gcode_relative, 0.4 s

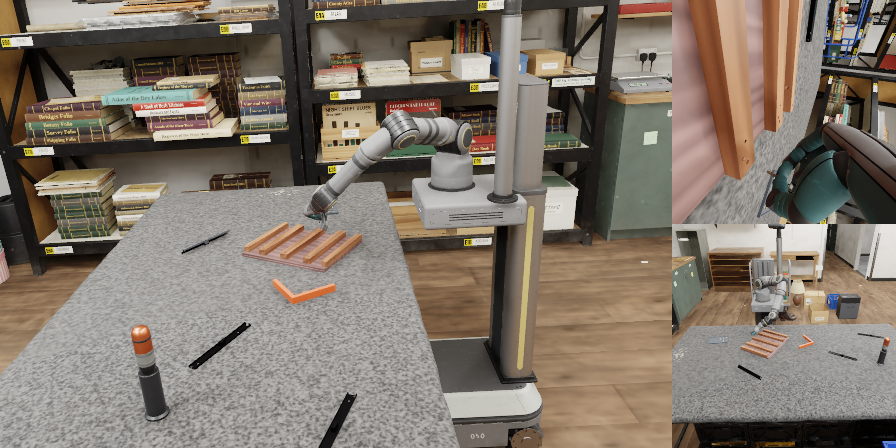R 493 -57 60, -37 -65 -66, 87 -49 0, 0, tips 15 33 90, 16 44 92, 6 37 58. Base. Camera 408 1757 743, 2 -93 -36, -100 0 -6

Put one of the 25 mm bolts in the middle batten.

G91 G1 X-6.3 Y-29.2 Z3.4 A12.1 B-7.0 C-0.7 S0.0
